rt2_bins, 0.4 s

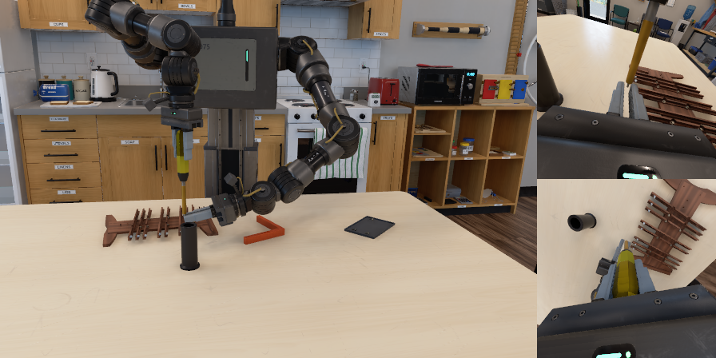R 547 -57 248, 0 1 -100, -63 -78 0, 29. L 548 -47 74, 25 -94 -21, -97 -26 0, 10. Base. Camera 1677 187 503, -96 -2 -27, -3 100 2

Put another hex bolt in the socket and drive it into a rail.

0 135 109 144 128 128 128 255 114 125 137 139 128 112 232 128 128 128
